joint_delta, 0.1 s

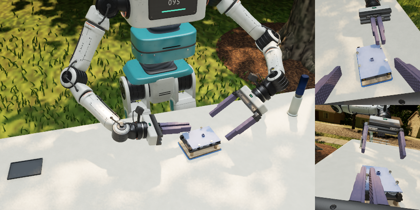R joints 16 37 -41 81 -49 57 -105, 421 -49 80, 9 99 -14, 100 -9 2, 8. L joints 44 37 -53 82 -77 67 -72, 480 63 106, -6 -79 -61, -100 8 0, 128. Torso joints 394. Base. Camera 1190 -456 831, -75 28 -60, 35 94 0

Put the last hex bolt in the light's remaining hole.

R499496499494499501495492
